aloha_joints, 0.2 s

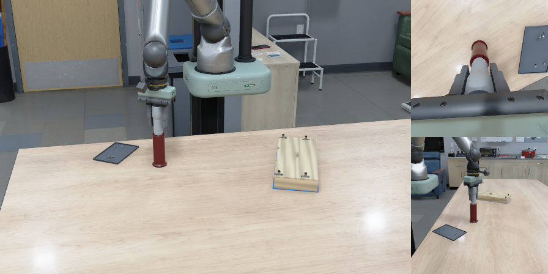R joints 49 39 21 106 -21 39 15, 465 -275 147, 0 0 -100, -51 -86 0, 35. Torso joints 563. Base. Camera 2040 -420 771, -90 17 -39, 19 98 0
[0.856, 0.676, 0.366, 1.851, -0.365, 0.679, 0.260, 0.32, 0.563, 0.000, 0.000, 0.000]

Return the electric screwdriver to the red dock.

[0.855, 0.675, 0.365, 1.851, -0.365, 0.678, 0.260, 0.55, 0.563, 0.000, 0.000, 0.000]
